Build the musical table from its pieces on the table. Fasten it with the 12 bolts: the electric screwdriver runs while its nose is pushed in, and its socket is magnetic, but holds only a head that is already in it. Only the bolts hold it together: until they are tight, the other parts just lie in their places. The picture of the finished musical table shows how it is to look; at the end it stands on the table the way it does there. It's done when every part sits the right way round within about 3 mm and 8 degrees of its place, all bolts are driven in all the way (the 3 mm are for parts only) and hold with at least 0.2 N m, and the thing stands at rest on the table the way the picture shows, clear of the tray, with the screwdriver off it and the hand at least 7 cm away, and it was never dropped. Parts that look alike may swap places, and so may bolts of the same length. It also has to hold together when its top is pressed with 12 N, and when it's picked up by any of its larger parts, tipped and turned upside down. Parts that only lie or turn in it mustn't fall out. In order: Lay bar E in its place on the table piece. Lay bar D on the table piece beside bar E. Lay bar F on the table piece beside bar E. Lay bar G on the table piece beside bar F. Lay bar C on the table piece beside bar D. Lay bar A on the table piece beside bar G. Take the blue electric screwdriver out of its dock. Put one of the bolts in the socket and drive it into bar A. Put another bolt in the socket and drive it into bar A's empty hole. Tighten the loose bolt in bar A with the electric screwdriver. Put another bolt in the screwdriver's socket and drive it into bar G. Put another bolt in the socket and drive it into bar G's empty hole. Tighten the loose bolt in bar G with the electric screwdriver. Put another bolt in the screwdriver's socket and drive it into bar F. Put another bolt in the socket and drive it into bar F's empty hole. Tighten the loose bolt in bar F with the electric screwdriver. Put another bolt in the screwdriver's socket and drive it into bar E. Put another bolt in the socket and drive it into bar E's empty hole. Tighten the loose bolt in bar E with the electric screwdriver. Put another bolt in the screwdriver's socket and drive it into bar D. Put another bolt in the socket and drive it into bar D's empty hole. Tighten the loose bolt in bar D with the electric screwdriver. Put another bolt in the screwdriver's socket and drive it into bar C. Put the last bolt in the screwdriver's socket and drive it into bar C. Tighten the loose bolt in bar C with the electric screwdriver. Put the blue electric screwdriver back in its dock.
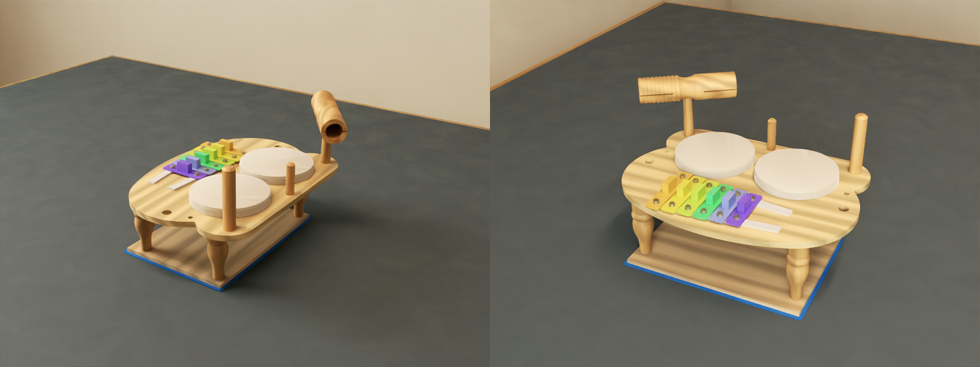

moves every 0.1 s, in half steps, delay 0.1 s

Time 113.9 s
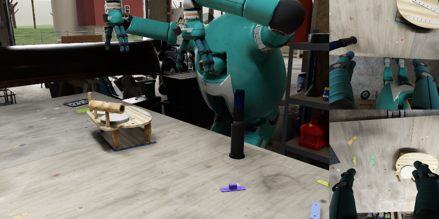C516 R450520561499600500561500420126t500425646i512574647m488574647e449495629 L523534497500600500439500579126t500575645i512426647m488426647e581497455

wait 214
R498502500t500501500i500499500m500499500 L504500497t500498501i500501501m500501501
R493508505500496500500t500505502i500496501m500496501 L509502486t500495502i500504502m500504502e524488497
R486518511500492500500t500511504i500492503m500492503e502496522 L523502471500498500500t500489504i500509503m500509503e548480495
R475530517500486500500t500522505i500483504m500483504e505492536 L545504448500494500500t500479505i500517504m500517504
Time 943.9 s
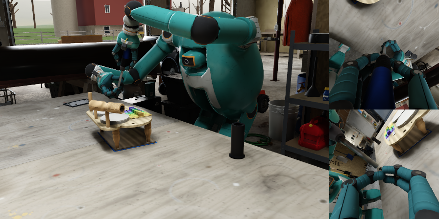C516 R449568570564530430437573474000t500494628i512504630m488504630e456568669 L457538561473589537405470502017t500518645i512482646m488485647e532505497

L498504500512468487500
L498504500512468487500
L498504500512466487500
L500504500512466487500
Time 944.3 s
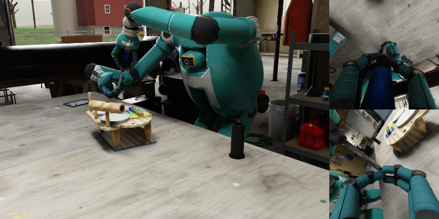C516 R449568570564530430437573474000t500494628i512504630m488504630e456568669 L456539561472588538405480476017t500518645i512482646m488485647e532505497

L502504498512468487500
L502506498512468487500
L502506498512466487500
Ri500498499 L502504498510474490500
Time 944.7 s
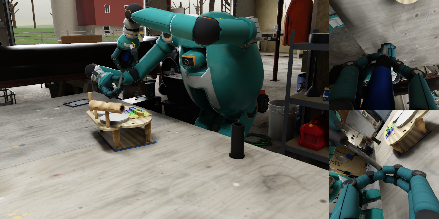C516 R449568570564530430437573474000t500494628i512505630m488504630e456568669 L456540560471587539412491454017t500518645i512482646m488485647e534506496

L502502498505488495500
L502502500502496498500
L503500504
Lt500473486
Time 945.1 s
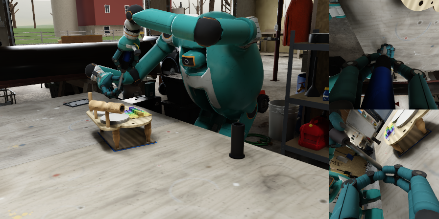C516 R449568570565530430437573474000t500494628i512505630m488504630e456568669 L457541560470587539416496446017t500518645i512482646m488485647e534506495

L499498504
L496498503
L494498501
L496498499
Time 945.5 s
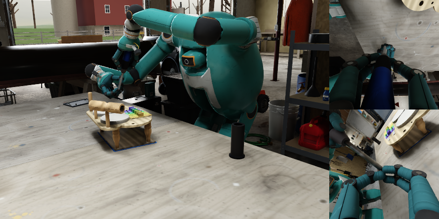C516 R449568571564530430437573474000t500494628i512505630m488504630e456568669 L456540560471587539416496446017t500518645i512482646m488485647e534506496

L497500496
L501502496
L504502497
L506500501
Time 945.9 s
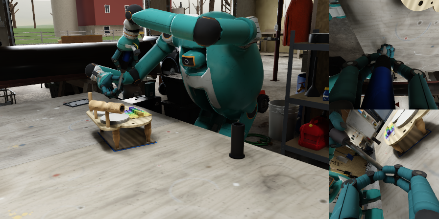C516 R449568570565530430437573474000t500494628i512505630m488504630e456568669 L457541560471587540416496446017t500518645i512482646m488485647e534506495

L505500505
L501498506
L497498507
L495498505
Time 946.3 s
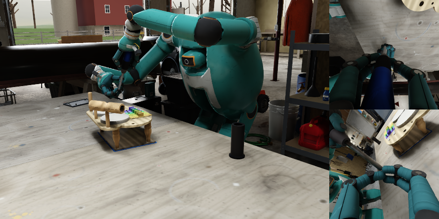C516 R449568571565530430437573474000t500494628i512504630m488504630e456568669 L457540560470587539416496446017t500518645i512482646m488485647e534506496

L496500501
L498500498498508502500
R502498498 L500500498493520507500
L500502500490530512500
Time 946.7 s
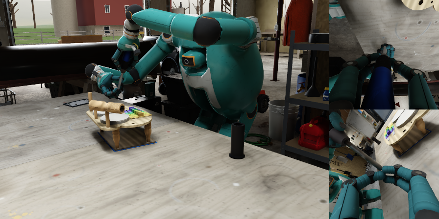C516 R449568571564530430437573474000t500494628i512504630m488504630e456568669 L456540560471587539414494450017t500518645i512482646m488485647e533506496

L500502502488534513500
L500500502488534513500
L501500504488532513500
L500500502488532513500
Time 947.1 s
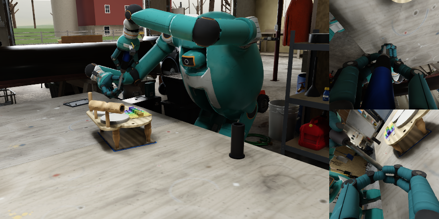C516 R449568570565530430437573474000t500494628i512504630m488504630e456568669 L457541560472588538405480476017t500518645i512482646m488485647e533506497

L500500502488534513500
L500500502488534513500
L500500502488532513500
L500498502489532514500
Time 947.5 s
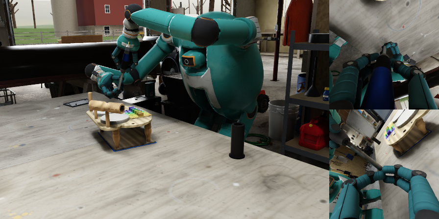C516 R449568570565530430437573474000t500494628i512505630m488504630e456568669 L457540561473589537405470503017t500518645i512482646m488485647e532506497

L500500502489534514500
L500500502488534513500
L500500502488532513500
L500498502488532513500
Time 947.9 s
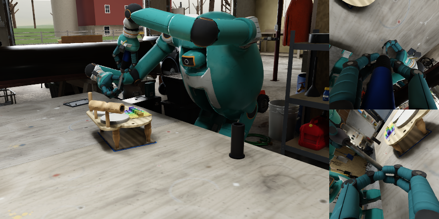C516 R449568570564530430437573474000t500494628i512504630m488504630e456568669 L457540561473589536412462530017t500518645i512482646m488485647e531506498

L500500502488534513500
L500500502488534513500
L500500500488532513500
L500500500490526510500
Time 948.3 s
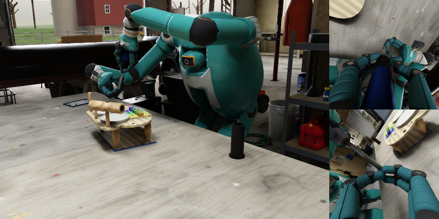C516 R449568570564530430437573474000t500494628i512504630m488504630e456568669 L457540561473590534427458554017t500518645i512482646m488485647e531506498

L500500500495514505500
hold
hold
hold
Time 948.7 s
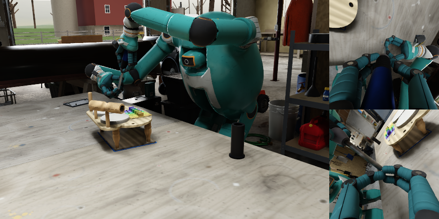C516 R449568570565530430437573474000t500494628i512504630m488504630e456568669 L457540561474590534431458559017t500518645i512482646m488485647e531506498

Le495526503
hold
hold
hold
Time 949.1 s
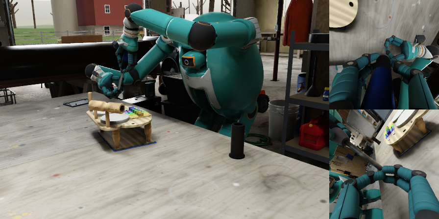C516 R449568570564530430437573474000t500494628i512504630m488504630e456568669 L457540561473590534431458559017t500518645i512482646m488485647e530509499

L500500502
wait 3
L500498500
L502496498
L504494497
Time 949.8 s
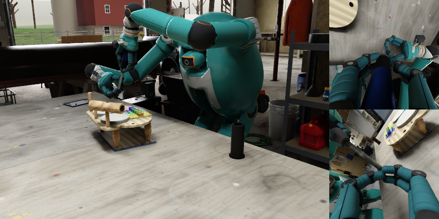C516 R449568570565530430437573474000t500494628i512504630m488504630e456568669 L457540561474590534431458559017t500518645i512482646m488485647e530509499

L505492495
L507488495502500502500
L509486494
L507488495
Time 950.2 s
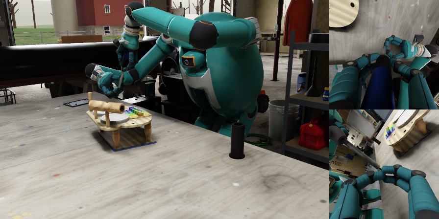C516 R449568570565530430437573474000t500494628i512503629m488504630e456568669 L459538560473590535432456559017t500518645i512482646m488485647e532509497

Rt500501500 L504490497
hold
L500498500500498500500
hold
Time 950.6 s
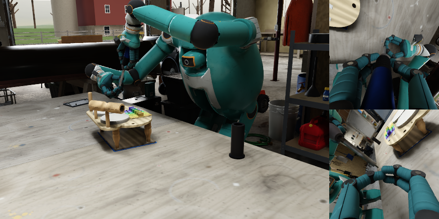C516 R449568570564530430437573474000t500494628i512503629m488504630e456568669 L459537559473590535431456558017t500518645i512482646m488485647e532508497

hold
Rm500498499
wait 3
Rt500501499
hold
hold
Rt500501500
hold
hold
Ri500499500
hold
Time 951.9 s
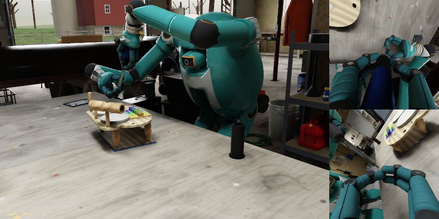C516 R449568570564530430437573474000t500495628i512503629m488504630e456568669 L459537559472590535431456558017t500518645i512482646m488485647e532508497

hold
hold
hold
hold
hold
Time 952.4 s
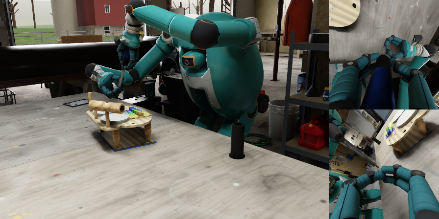C516 R449568570564530430437573474000t500495628i512503630m488504630e456568669 L459537559472590535431456558017t500518645i512482646m488485647e532508497

hold
hold
hold
hold
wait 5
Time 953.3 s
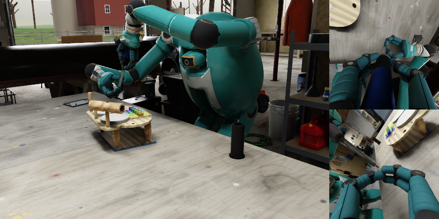C516 R449568570564530430437573474000t500495628i512503630m488504630e456568669 L459537559472590535431456558017t500518645i512482646m488485647e532508497

hold
hold
hold
hold
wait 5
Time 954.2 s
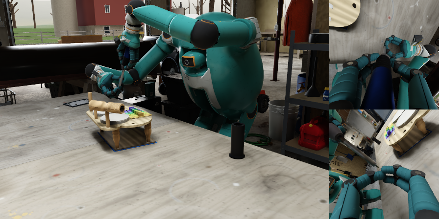C516 R449568570564530430437573474000t500495628i512503630m488504630e456568669 L459537559472590535431456558017t500518645i512482646m488485647e532508497

hold
hold
hold
hold
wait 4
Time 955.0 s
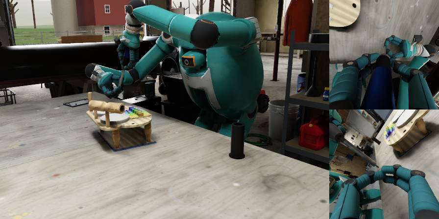C516 R449568570564530430437573474000t500495628i512503630m488504630e456568669 L459537559472590535431456558017t500518645i512482646m488485647e532508497

hold
hold
hold
hold
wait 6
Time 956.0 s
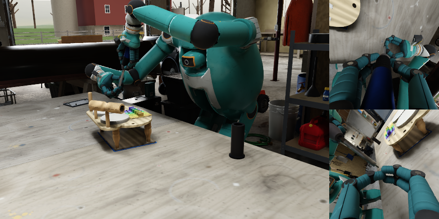C516 R449568570564530430437573474000t500495628i512503630m488504630e456568669 L459537559472590535431456558017t500518645i512482646m488485647e532508497

hold
hold
hold
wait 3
L502496500
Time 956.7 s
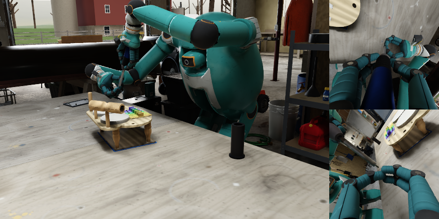C516 R449568570564530430437573474000t500495628i512503630m488504630e456568669 L459537559472590535431456558017t500518645i512482646m488485647e532508497

L502494498500500498500
L506494487497496496500
R498500502 L511496473496492493500
R490498512504500499500 L515498462496490489500
